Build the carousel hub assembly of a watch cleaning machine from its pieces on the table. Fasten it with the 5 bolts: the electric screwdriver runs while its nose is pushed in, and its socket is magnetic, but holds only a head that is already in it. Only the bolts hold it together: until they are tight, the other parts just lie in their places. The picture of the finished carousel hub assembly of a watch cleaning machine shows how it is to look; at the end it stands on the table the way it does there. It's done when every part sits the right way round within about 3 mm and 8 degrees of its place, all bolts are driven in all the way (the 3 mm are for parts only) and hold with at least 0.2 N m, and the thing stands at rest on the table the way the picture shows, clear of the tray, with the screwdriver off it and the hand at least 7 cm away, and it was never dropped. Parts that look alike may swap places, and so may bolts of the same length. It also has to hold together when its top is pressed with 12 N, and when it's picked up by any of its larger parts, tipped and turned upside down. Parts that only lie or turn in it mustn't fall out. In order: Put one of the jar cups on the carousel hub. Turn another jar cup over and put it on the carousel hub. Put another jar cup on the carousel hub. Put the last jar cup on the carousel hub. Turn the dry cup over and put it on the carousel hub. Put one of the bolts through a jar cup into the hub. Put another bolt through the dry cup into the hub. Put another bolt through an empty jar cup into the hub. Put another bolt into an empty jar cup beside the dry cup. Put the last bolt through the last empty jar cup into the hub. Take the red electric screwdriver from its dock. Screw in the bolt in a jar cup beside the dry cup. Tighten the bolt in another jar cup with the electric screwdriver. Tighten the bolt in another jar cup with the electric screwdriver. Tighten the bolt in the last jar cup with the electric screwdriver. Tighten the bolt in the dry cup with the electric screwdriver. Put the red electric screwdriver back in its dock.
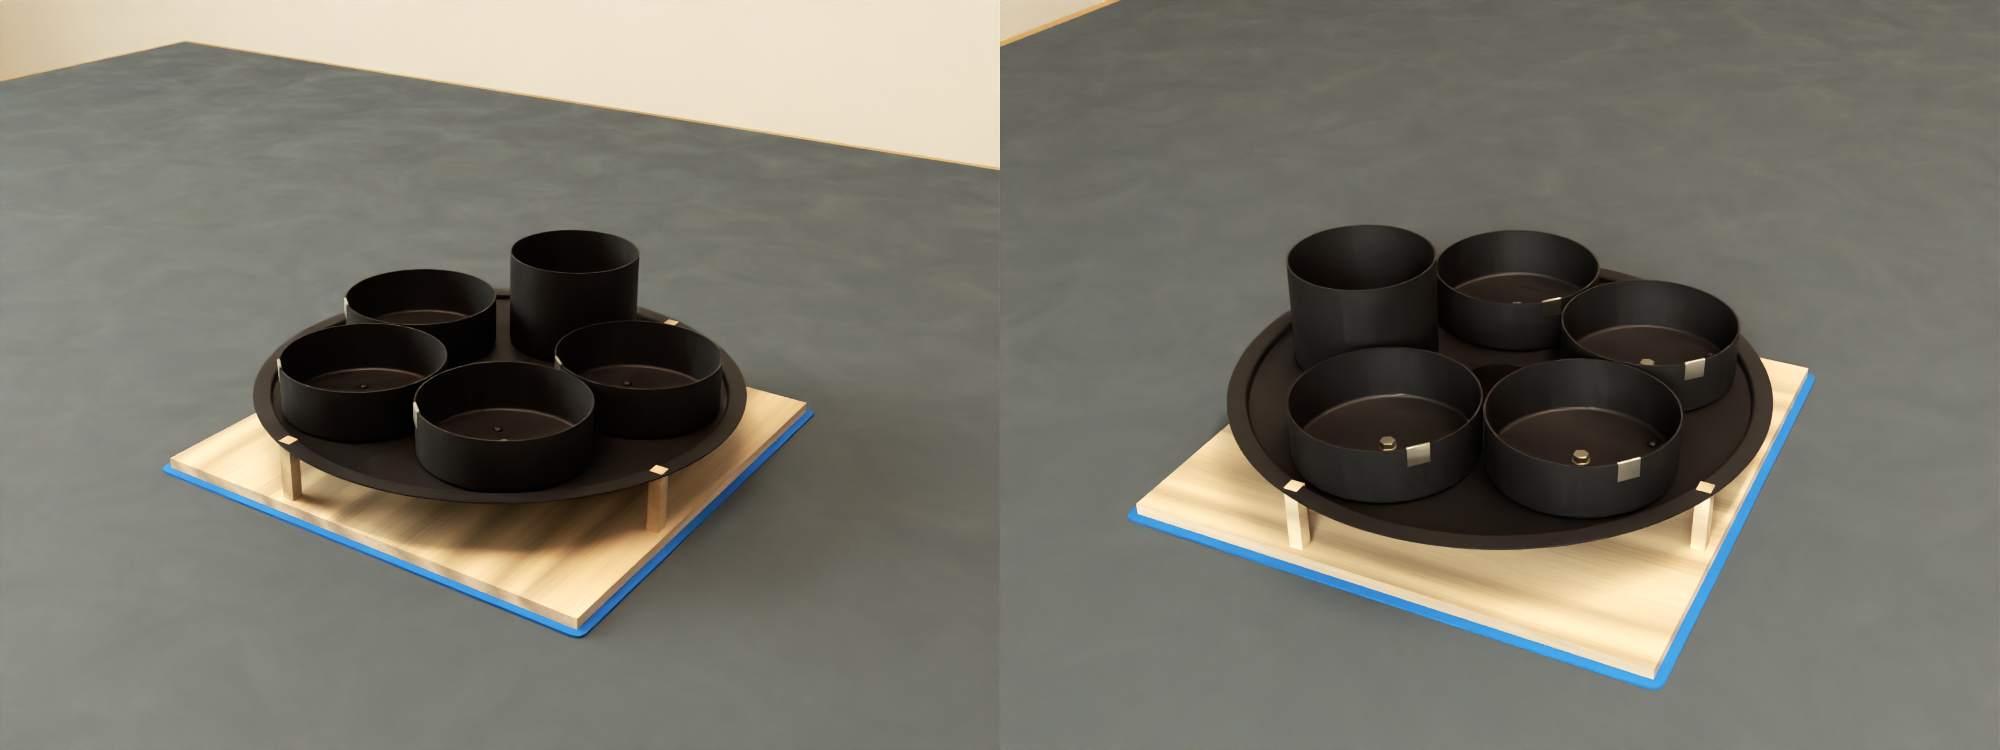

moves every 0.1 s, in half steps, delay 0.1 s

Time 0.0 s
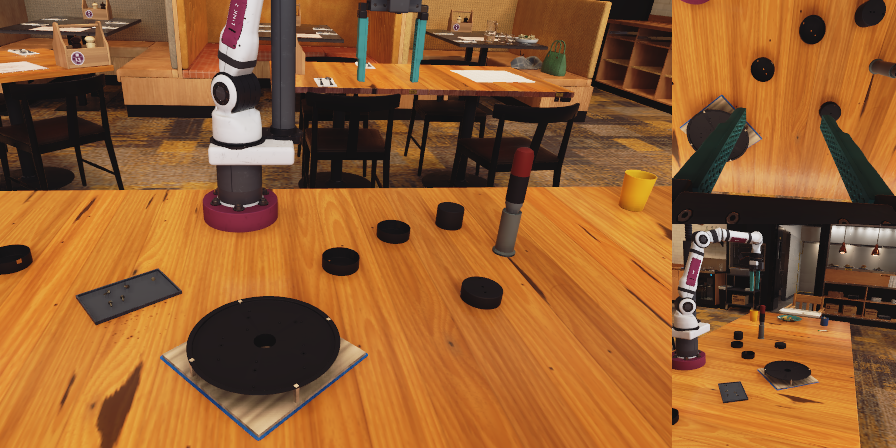C526 R527539470501600501599499513080

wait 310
R502510505500490500500
R505524511500474500500
R508540518500460500500
R511552524500448500500
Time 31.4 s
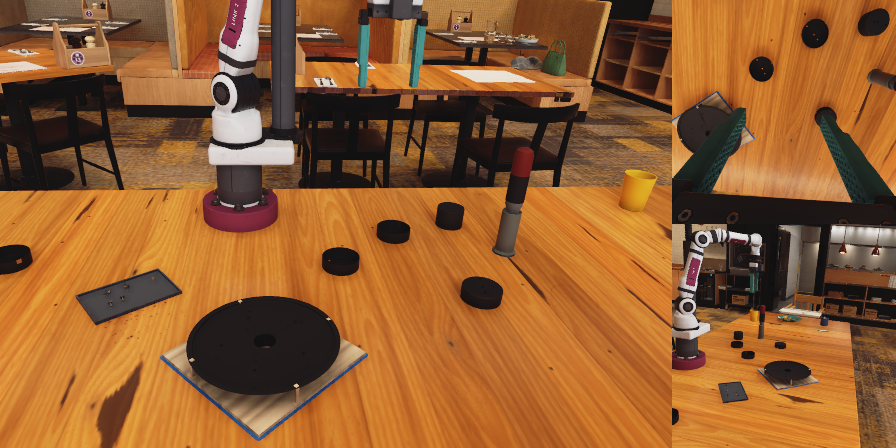C526 R528542472501600501597499525080

R512562527500440500500
R514564531500436500500
R513564529500434500500
R512564527502432499500
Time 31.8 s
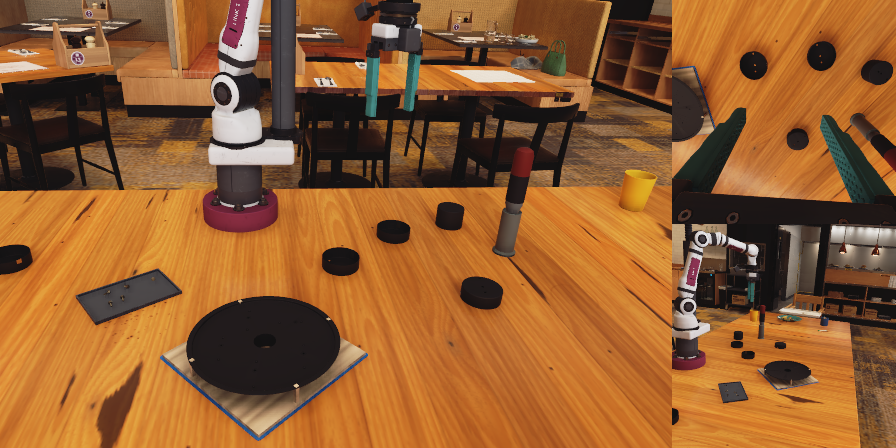C526 R530556478500600500576500565080

R513566529502434499500
R516566530500434500500
R516566530499434498500
R513568529501434497500
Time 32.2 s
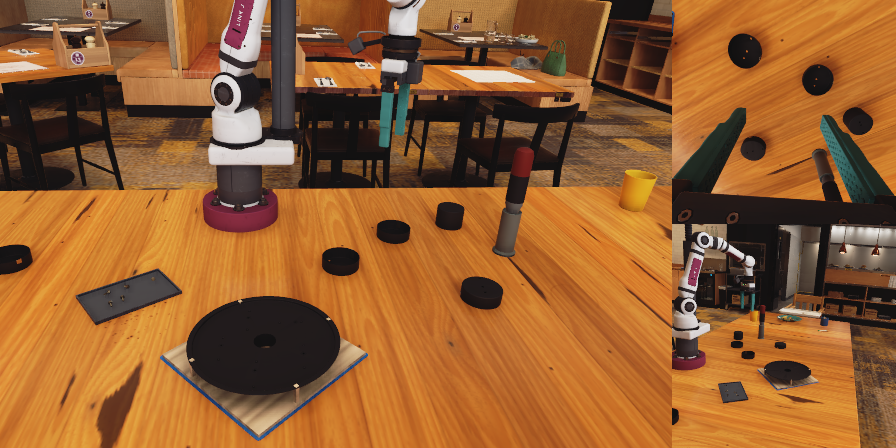C526 R533570484499600500536500593080

R510568528502434499500
R510568528500434500500
R512568527499434498500
R512566527501434497500
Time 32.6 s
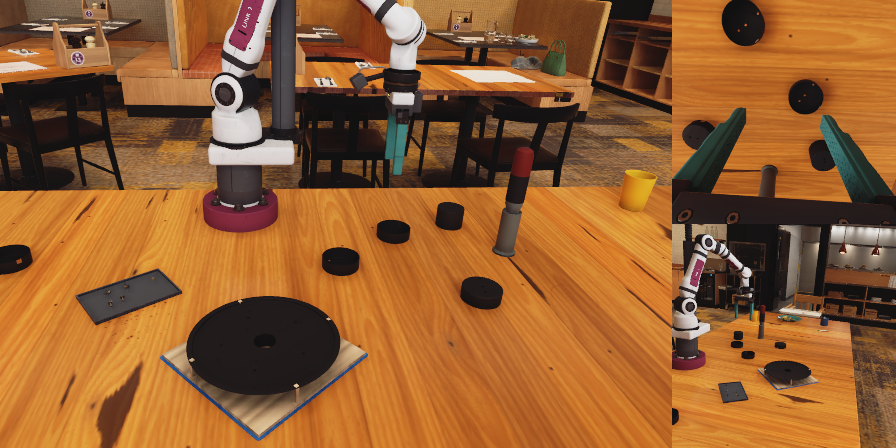C526 R536585490499600500487500599080

R512566527502434499500
R514566527500436500500
R514568527500436500500
R513566525501436497500
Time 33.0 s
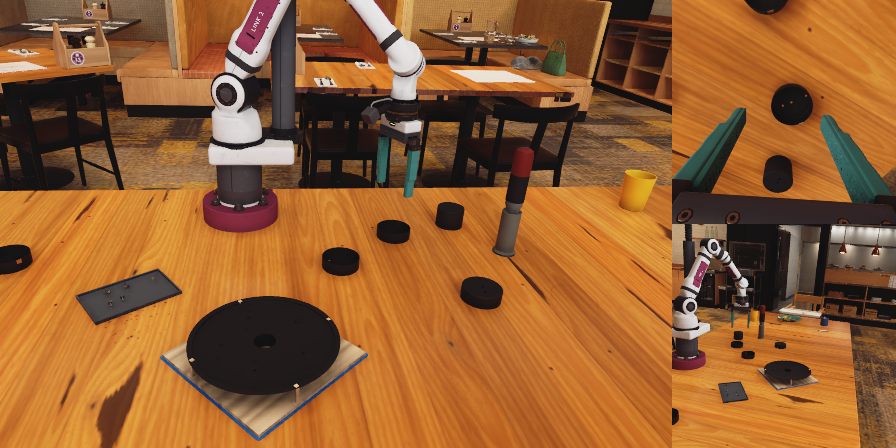C526 R538599496499600500442500582080

R510558522501444497500
R507548516501454497500
R506540508500470500500
R502534504500486500500
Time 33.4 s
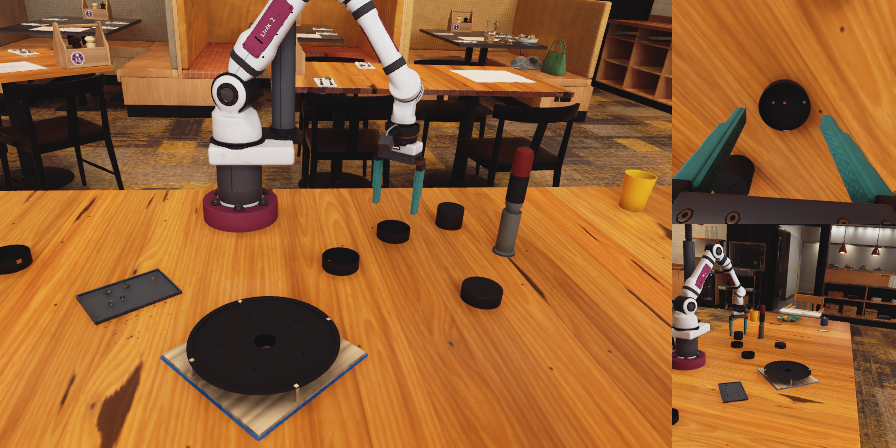C526 R540611500500600500416500554080

R500520500
R502508499501498497500
hold
R500500500500500500500
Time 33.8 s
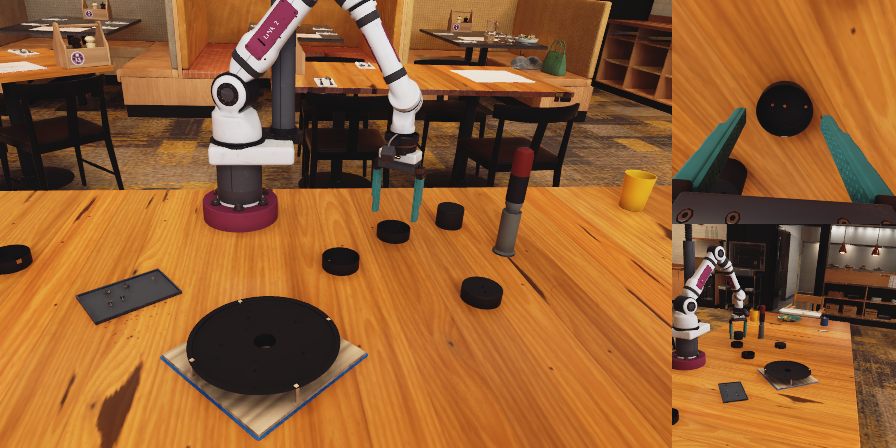C526 R540615500500600500413500550080

hold
hold
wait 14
R501506502
R502516504500502500500
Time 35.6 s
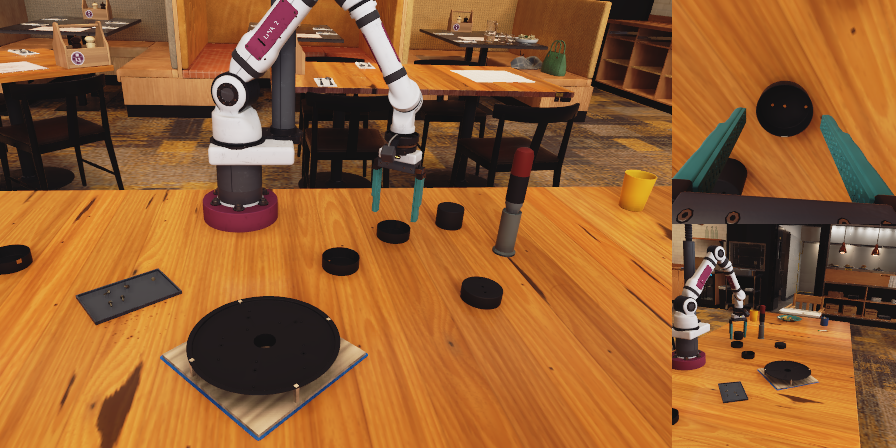C526 R540615500500600500414500550080

R502526505500504500500
R502532505
R502534504
R501530502
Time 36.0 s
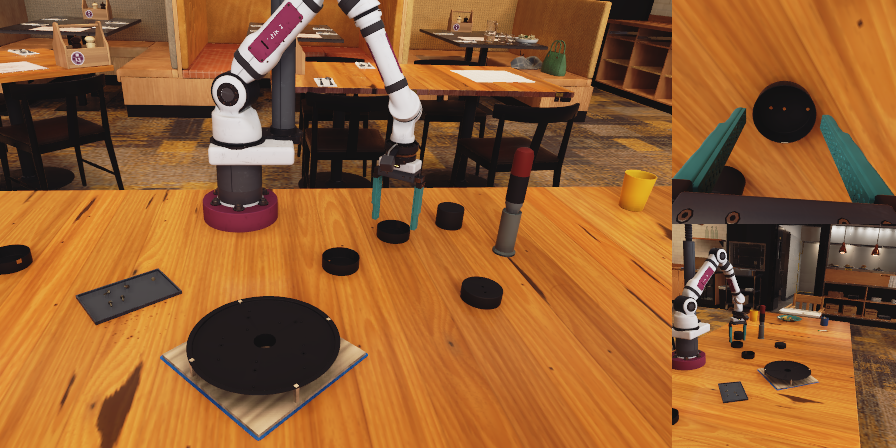C526 R541621502500600500415500552080

R501524502
R501520502
R500512500
hold
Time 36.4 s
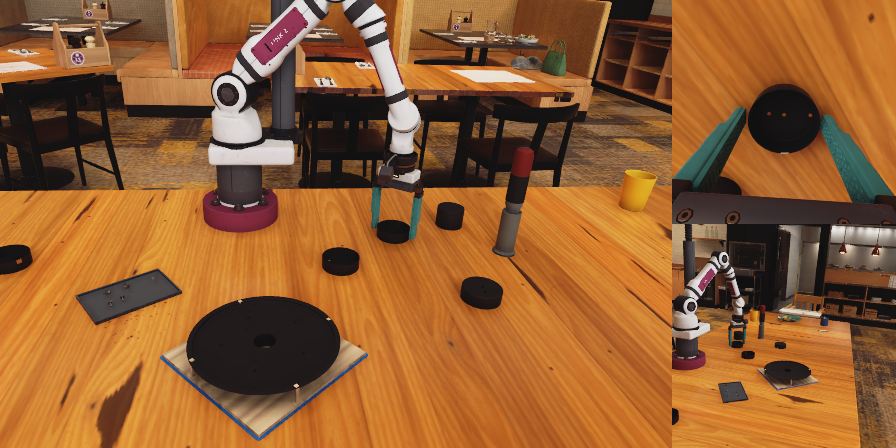C526 R541626502500600500415500552080

hold
hold
R500500500500500500460
R500500500500500500460
R500500500500500500460
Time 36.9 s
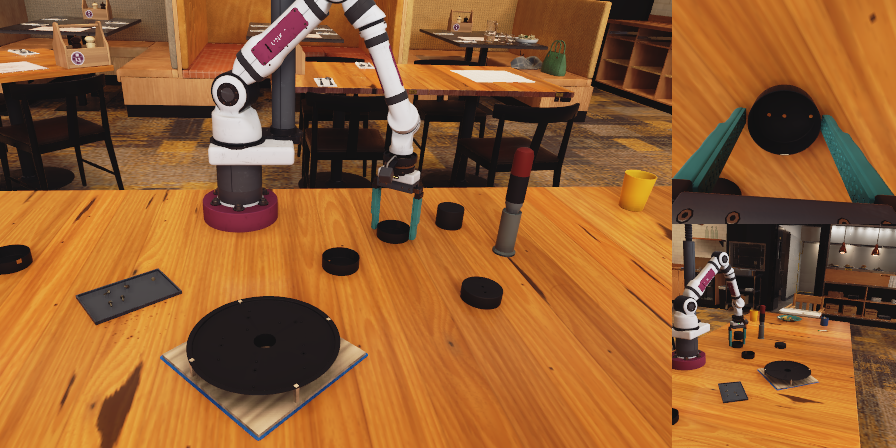C526 R541626502500600500415500552077

R500500500500500500460
R500500500500500500490
R500500500500500500490
R500500500500500500490
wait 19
R500486500500502500500
R499470498500506500500
R493468488500518500500
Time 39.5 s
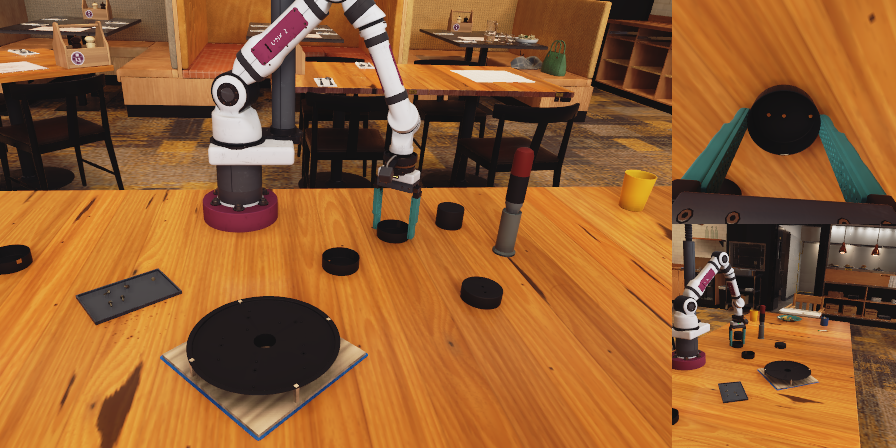C526 R541625502500600500415500552072

R485476476500532500500
R475482463500546500500
R466486452501558502500
R458486444499564503500
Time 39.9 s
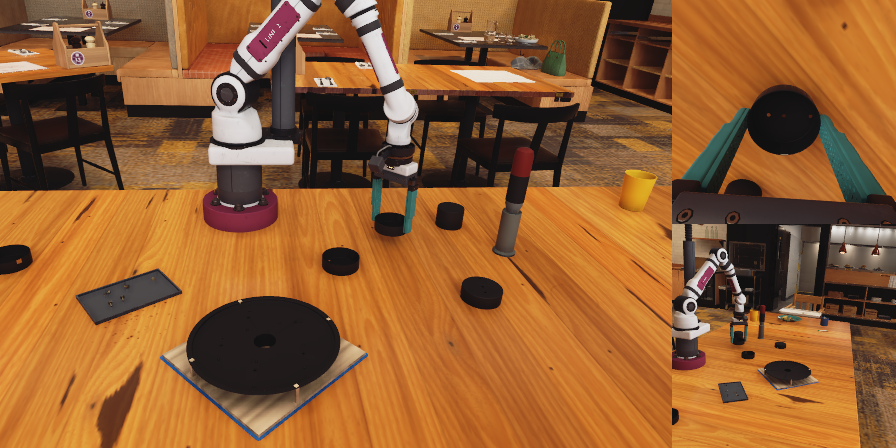C526 R538620497501600500428500570072

R457484442498568501500
R457484442498568501500
R456486441499568503500
R456486441499568503500
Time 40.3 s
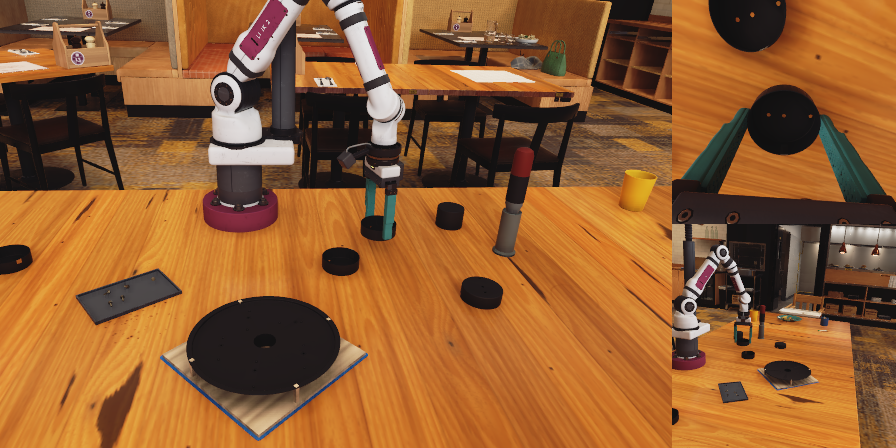C526 R529616485501600501470500595072

R457486438499568503500
R456488436499568503500
R456488436498568501500
R457488438498568501500
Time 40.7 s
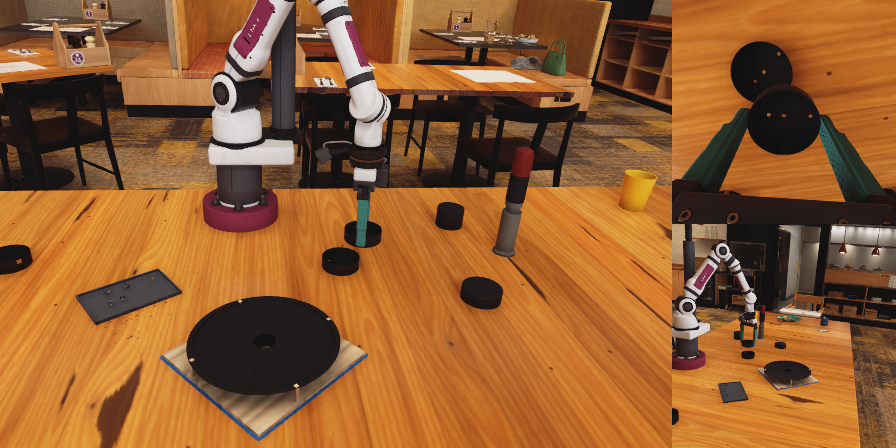C526 R520614472501600502519498598072

R457490438499568503500
R456490441499568503500
R456490441496568502500
R456492441496568502500
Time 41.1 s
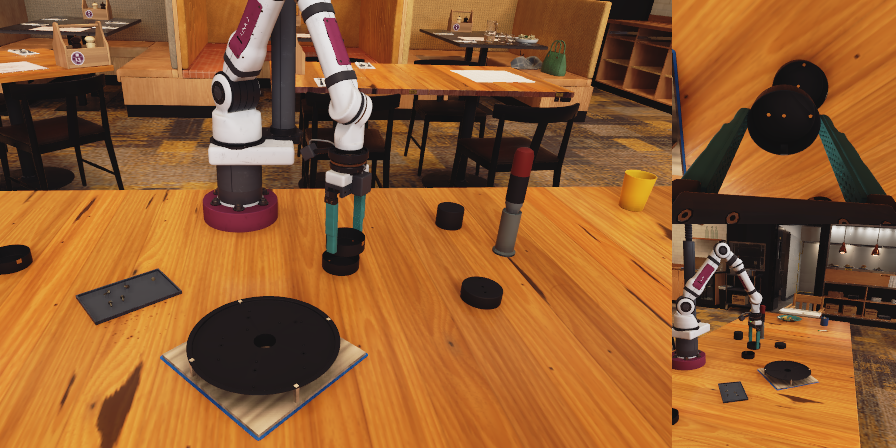C526 R511611459501600502564498577072

R455494439499568503500
R457496438499568503500
R459498437498568501500
R457498438498568501500
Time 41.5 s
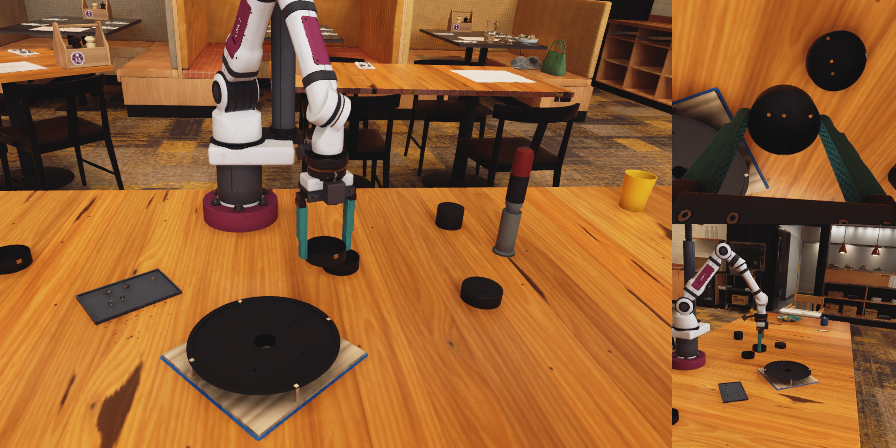C526 R502610446501600501593498537072

R458498440498568501500
R458502440499568503500
R457504438498568501500
R455504437498568501500
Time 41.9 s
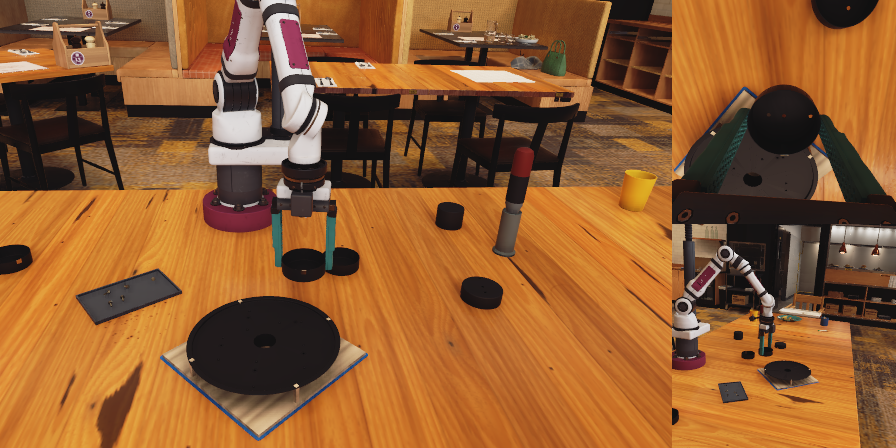C526 R494610433502600501599498487072

R455502439498568501500
R457500438497568503500
R456502436497568503500
R456504436498568501500
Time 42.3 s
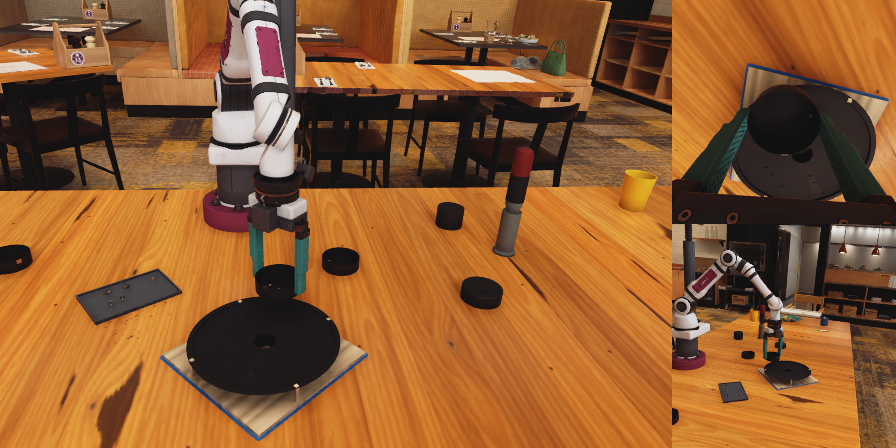C526 R485610420502600500581499441072

R457506438498568501500
R457506438498568501500
R459506437498568501500
R462504443498562501500
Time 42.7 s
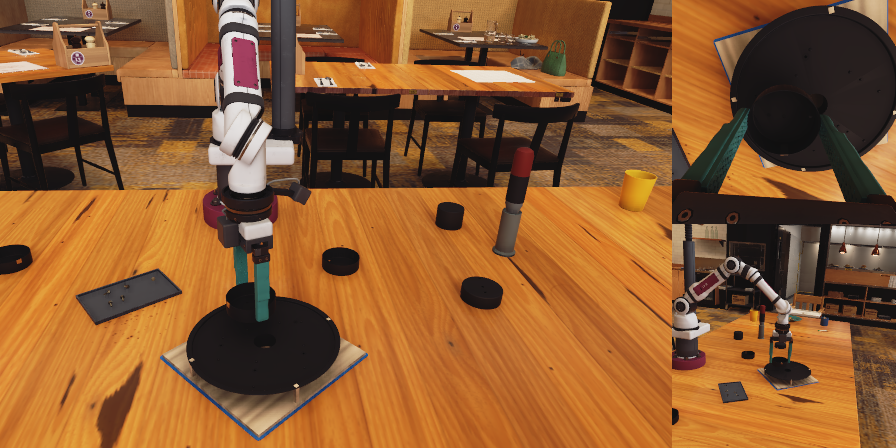C526 R476611407501600500542499409072

R467504451496552502500
R478512466496536502500
R487520481498520501500
R495518493
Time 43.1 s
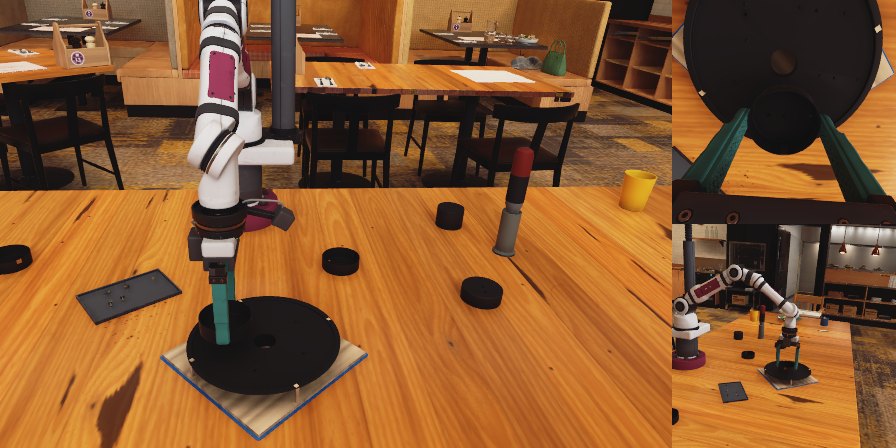C526 R469613397501600499506499400072

R498508496500502500500
R499502498
hold
hold
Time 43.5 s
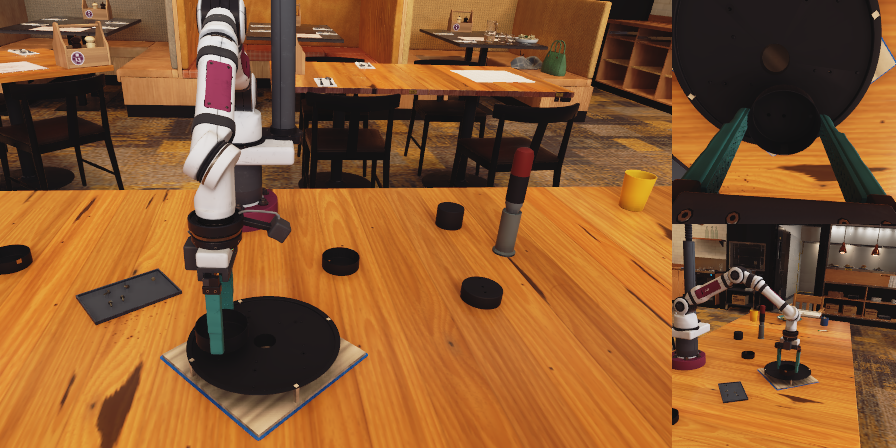C526 R468615396501600499502499400072

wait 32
R498504501500502500500
R498508501
R496510502
R496510502501500502500
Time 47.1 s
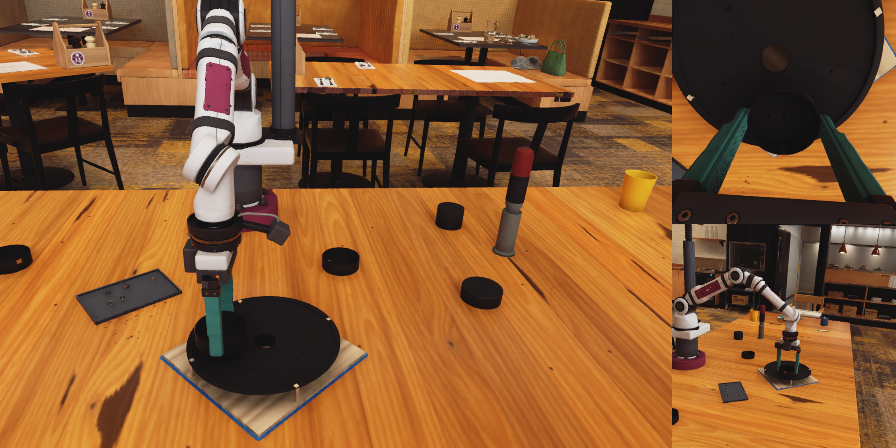C526 R468616396501600499501499400072

R496510502
R498508501
R498508501
R500508500
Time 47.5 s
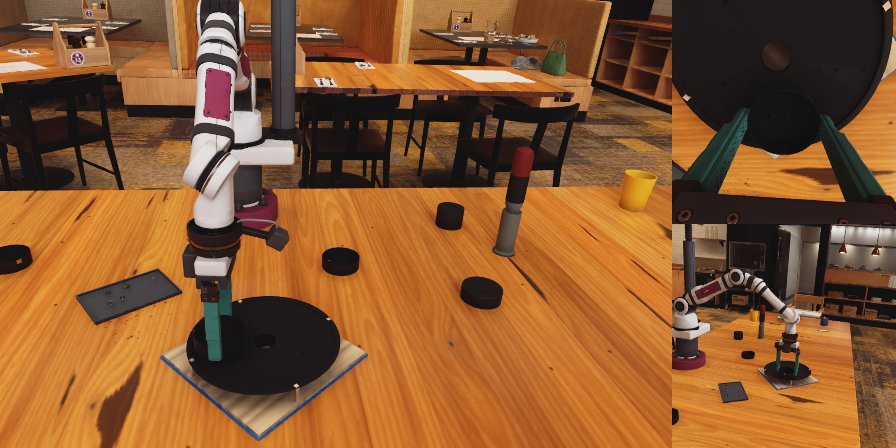C526 R467618396500600499501499400072

R501508502
R501508502
R501508502500500500500
hold
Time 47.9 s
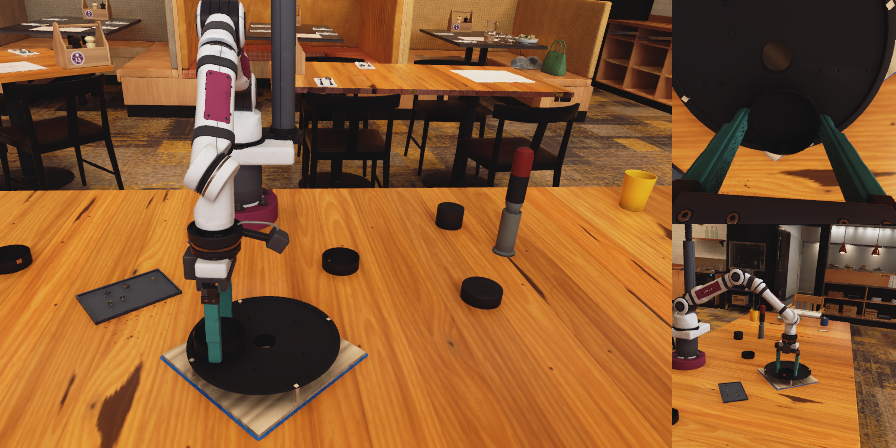C526 R467619396500600499501499400072

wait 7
R500506500500500500514
hold
R500504500
hold
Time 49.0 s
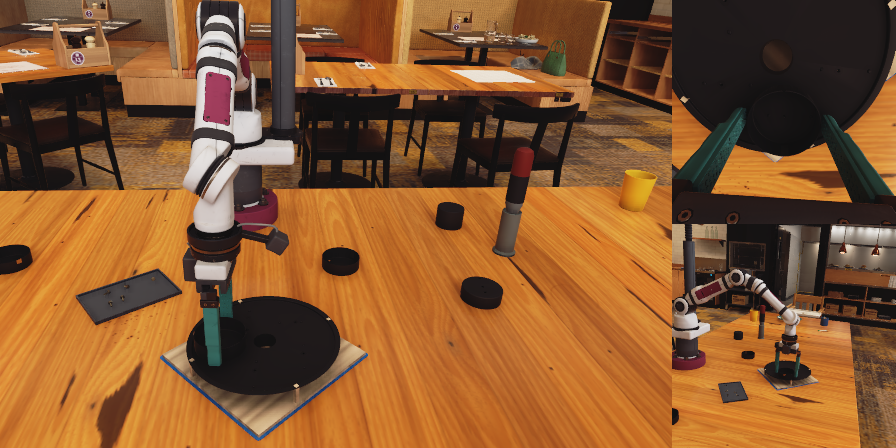C526 R467620396500600500501500400080

R500498500
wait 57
R500498500
R500480500
R503462501
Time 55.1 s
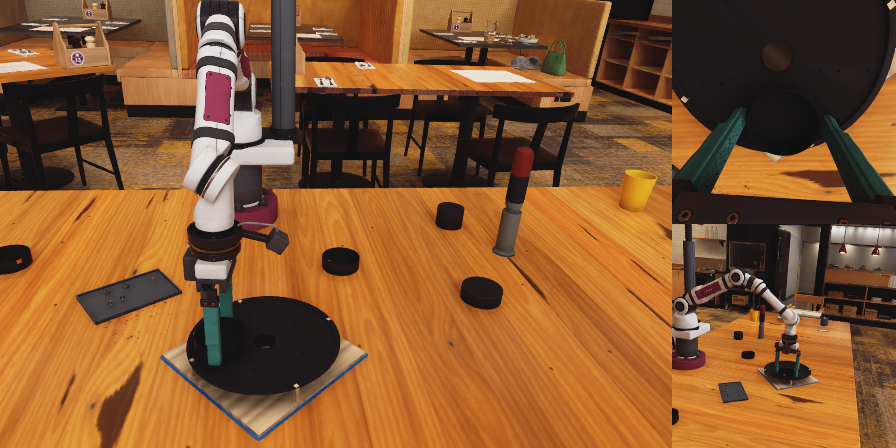C526 R467619396500600499501499400080

R530458513506494493500
R562464527511488486500
R587472538515482480500
R603482544516480477500
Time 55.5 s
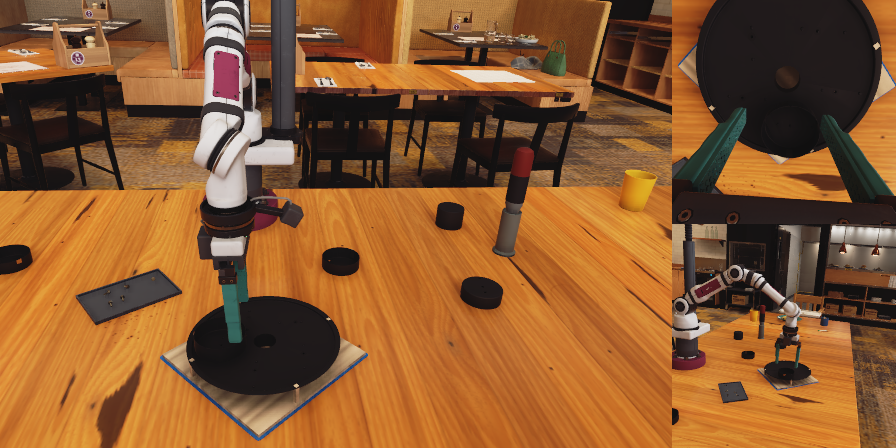C526 R476611400506600504507504400080

R610486546515480476500
R611488547515480476500
R609492548515480474500
R610494550515480474500
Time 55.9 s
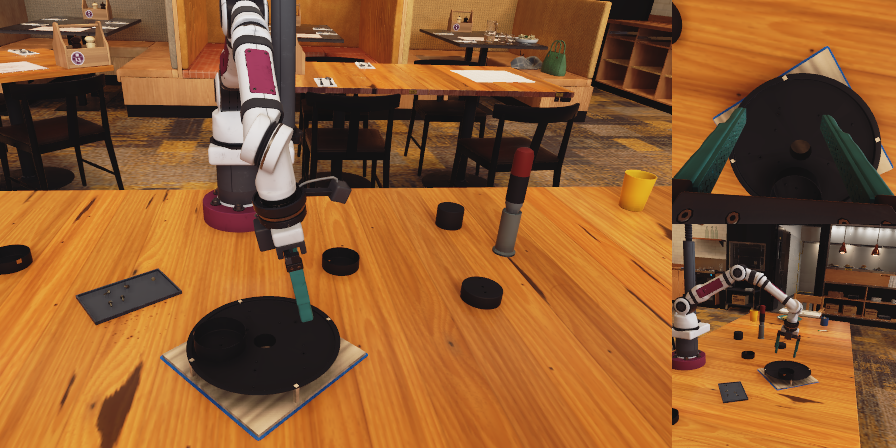C526 R498608410520597517523512404080

R610496550514482472500
R611498549514482472500
R611500547513482470500
R611504547511482471500
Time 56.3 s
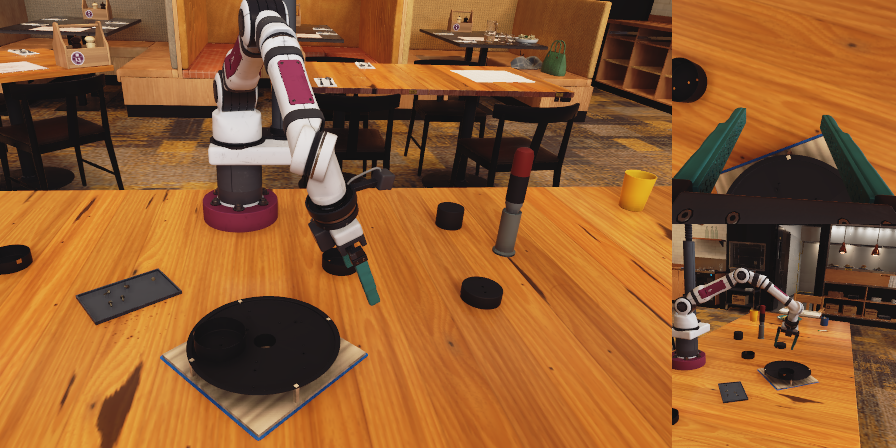C526 R521607421534589530539516409080

R611506549510484469500
R611508549510484469500
R611512547510484467500
R608516546508486468500
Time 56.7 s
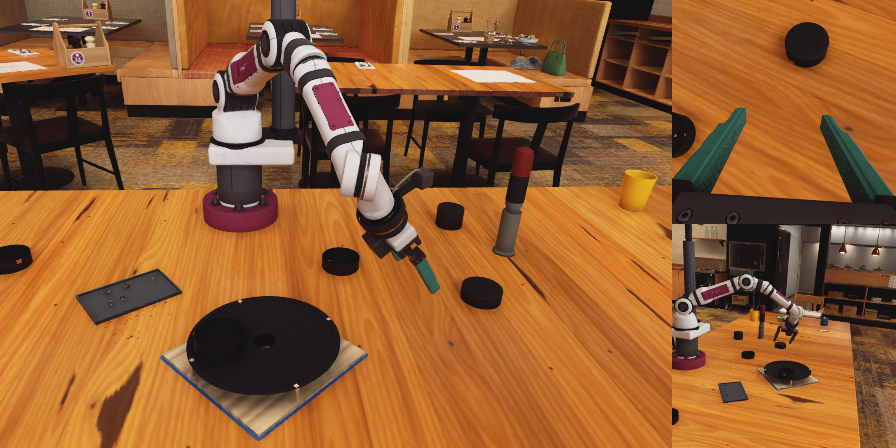C526 R545608432546578542553513416080

R607516544508488468500
R606516543506488469500
R597516540506490469500
R583518533505492472500
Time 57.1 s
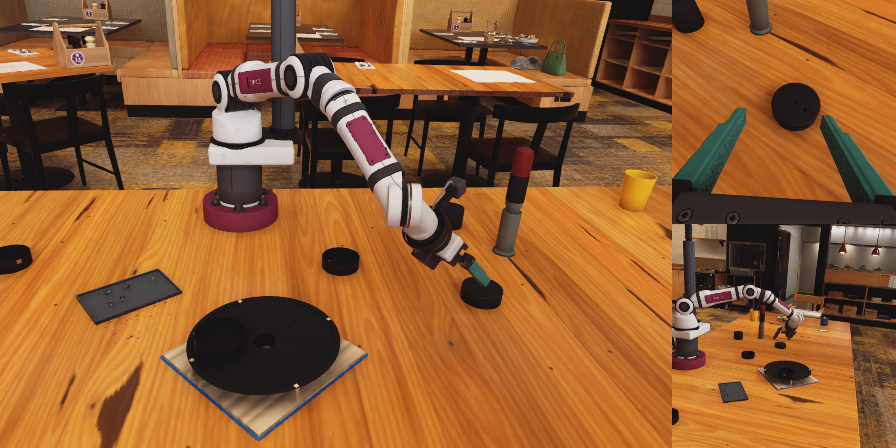C526 R567612441556565551564505423080

R555524521503496481500
R526530510500498491500
R510524502500500496500
hold
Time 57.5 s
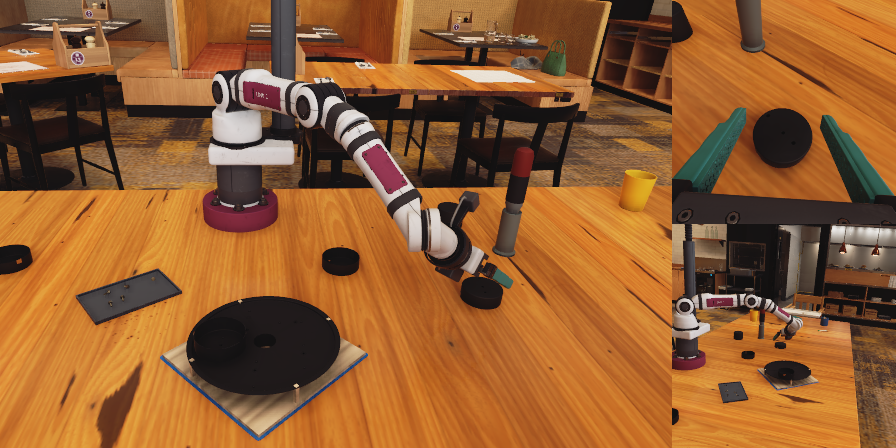C526 R576617446561558555567500426080

hold
hold
hold
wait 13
R500504500
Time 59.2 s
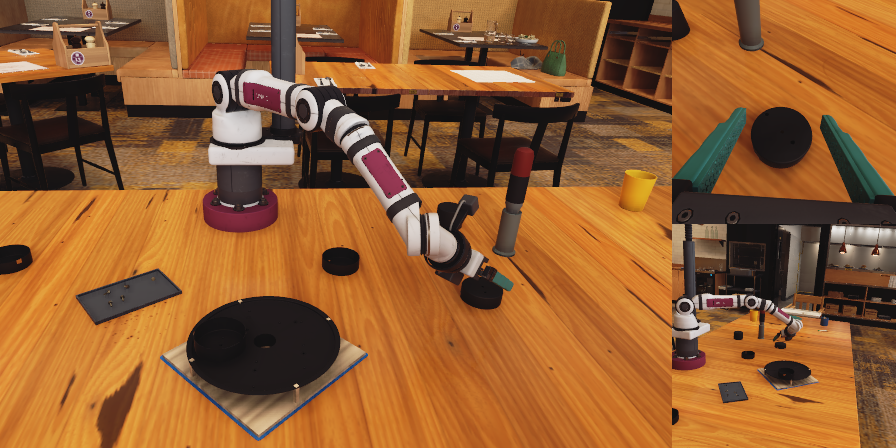C526 R576617445562557554566499425080

R500514500
R500524500499502498500
R498528501
R498530501500502500500
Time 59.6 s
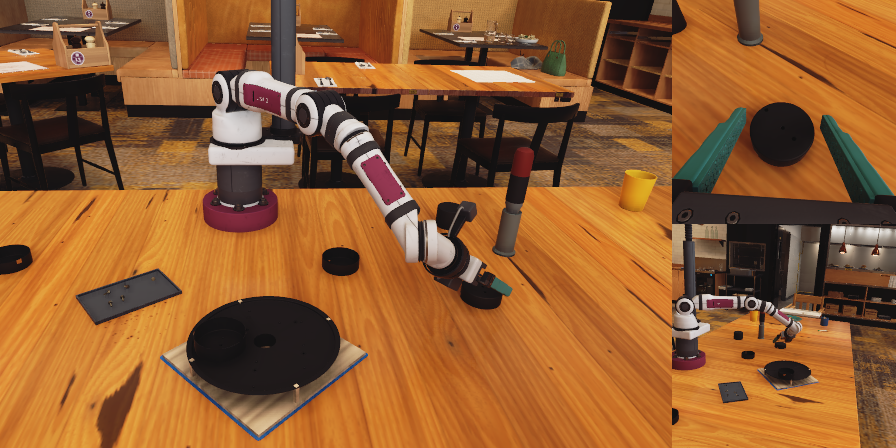C526 R576621445562557554566499425080

R497524499
R499518498
R500510500
hold
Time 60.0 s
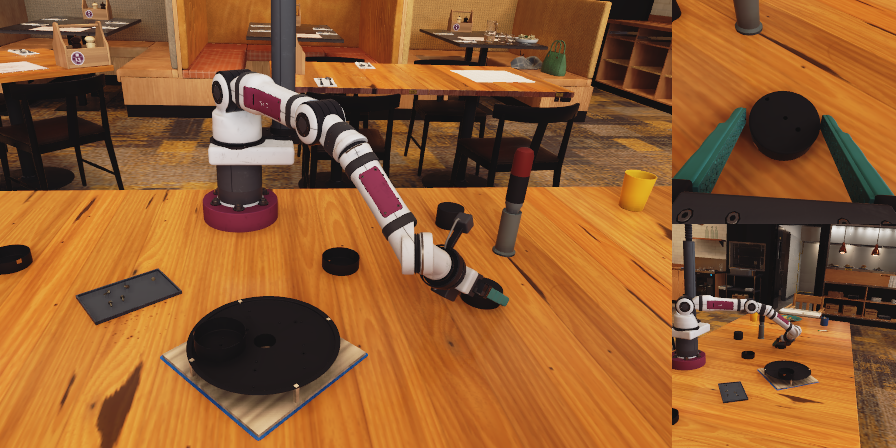C526 R576625445563557553566499424080

R500500500
R500500500500500500460
R500500500500500500460
R500500500500500500460
R500500500500500500460
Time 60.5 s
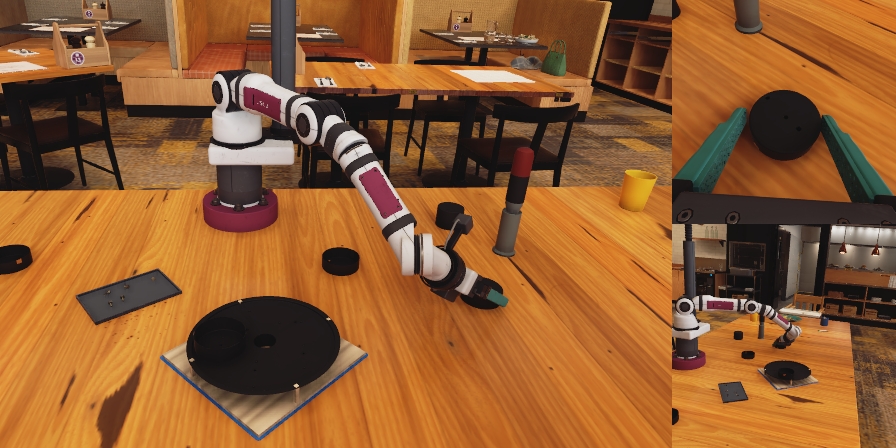C526 R576626445563557553565499424073

R500500500500500500490
R500500500500500500490
R500500500500500500490
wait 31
R500486500
R502468499
R500462500495500504500
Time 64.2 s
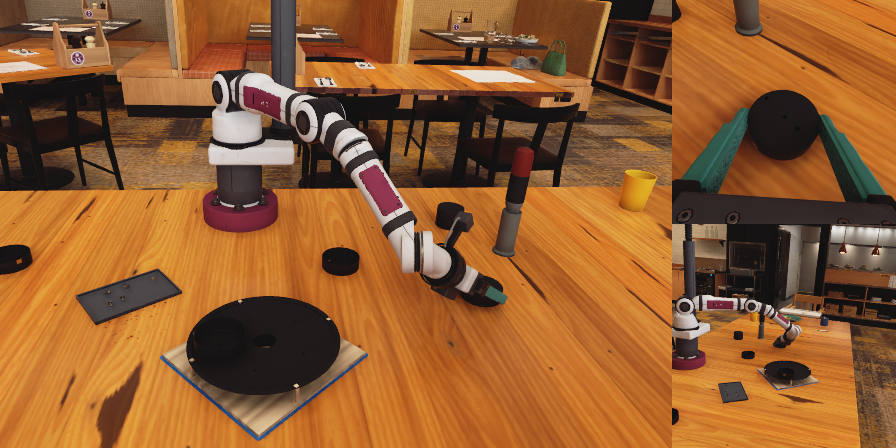C526 R576624445563557553565499424072

R496468502488498512500
R489478509477498521500
R481488521465496529500
R475492533457494536500
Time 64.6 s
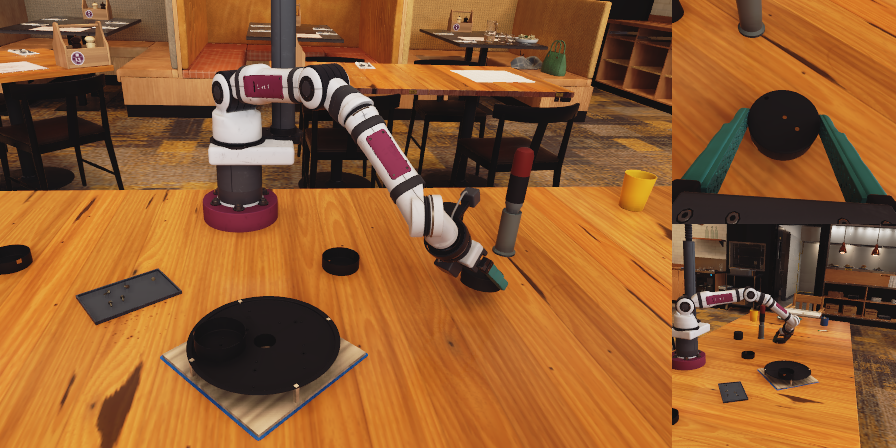C526 R575618447556569545566496425072

R469494538455494542500
R467496539453494543500
R466496537454494544500
R466496537454494544500
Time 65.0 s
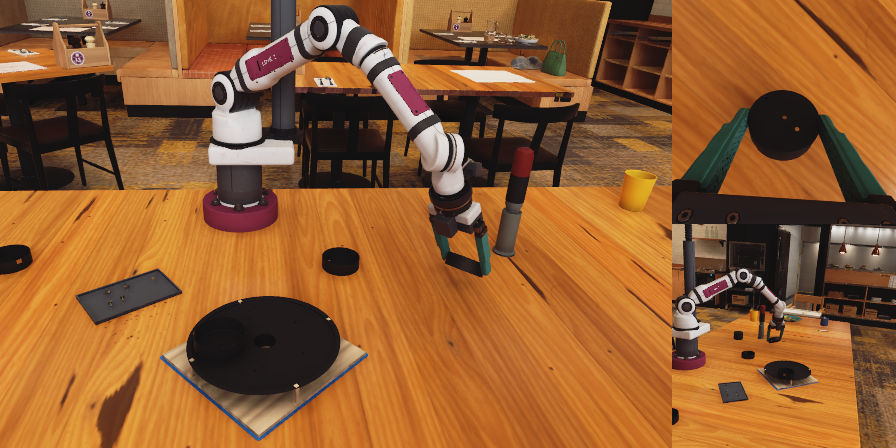C526 R568617455532593519570490430072

R465498535456492544500
R465500535458492543500
R465500535458494543500
R465500535457494545500
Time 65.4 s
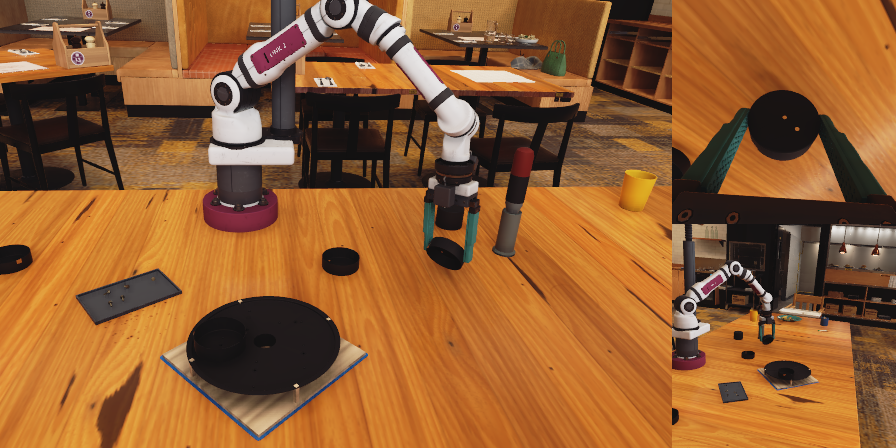C526 R561617462502599489577491437072

R466502537457496545500
R471502533461496541500
R476502526469496533500
R485508515479498522500
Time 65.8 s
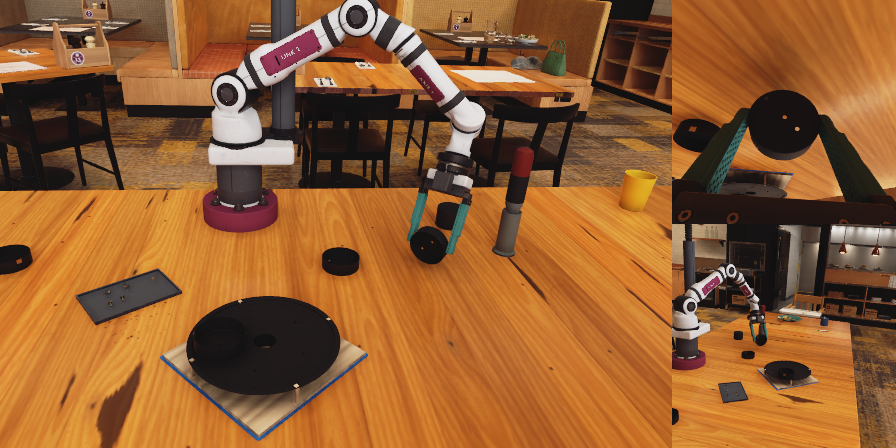C526 R554617470475589461581497442072

R492516506488500512500
R496518502
R498514501
R500508500
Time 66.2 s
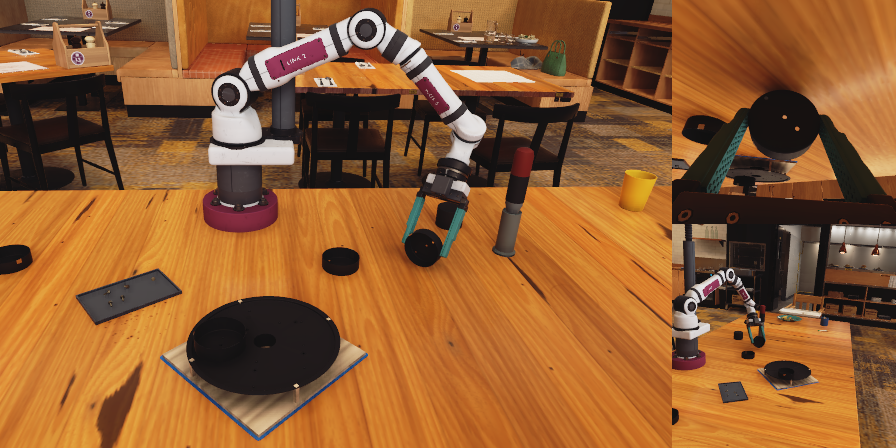C526 R552620471468583454581499442072

R500506500
R500506500
hold
hold
